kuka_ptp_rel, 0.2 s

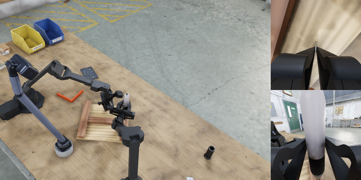R joints 59 12 125 -140 55 -26, 411 -99 189, 89 45 0, 45 -89 1, 32. L joints 53 42 65 0 73 30, 383 48 18, 0 0 -100, 38 92 0, 2. Camera -453 -778 1339, 59 43 -69, 66 -74 10

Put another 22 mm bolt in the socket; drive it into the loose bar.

R: PTP_REL {A1 -0.02, A2 0.16, A3 0.10, A4 -0.31, A5 0.17, A6 0.21}
R: GRIP(22.1)
L: GRIP(0.0)
